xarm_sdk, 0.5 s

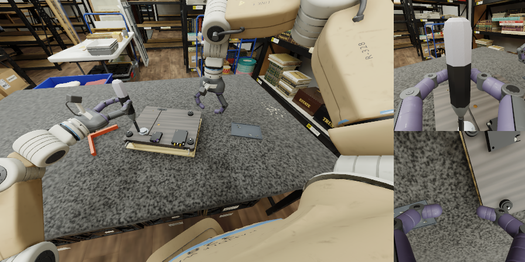R 464 -301 911, 0 2 -100, 86 50 1, 44, tips 0 -31 130, 0 30 131. L 580 -11 984, 57 -82 -4, -82 -57 1, 25, tips 0 21 145, 0 -20 146. Base. Head -29 46. Camera 107 -41 1244, 61 -34 -72, -49 -87 0
right.set_servo_cartesian([464.4, -301.0, 911.2, 179.3, -1.1, 120.2])
right.set_gripper_position(300)
right.move_thumb(0.0, -30.8, 130.3)
right.move_index(0.0, 30.2, 131.2)
left.set_servo_cartesian([580.4, -10.5, 983.8, 161.9, -87.5, -37.0])
left.set_gripper_position(169)
left.move_thumb(0.0, 21.2, 145.1)
left.move_index(0.0, -20.5, 146.1)
base.move(0.0, 0.0, 0.0)
head.move(-29.4, 45.6)

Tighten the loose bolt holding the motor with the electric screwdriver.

right.set_servo_cartesian([464.3, -301.1, 911.2, 179.3, -1.1, 120.2])
right.set_gripper_position(299)
right.move_index(0.0, 30.2, 131.1)
left.set_servo_cartesian([579.9, -10.4, 982.2, 161.5, -87.5, -36.7])
left.set_gripper_position(68)
left.move_thumb(0.0, -8.8, 130.1)
left.move_index(0.0, 22.6, 121.3)
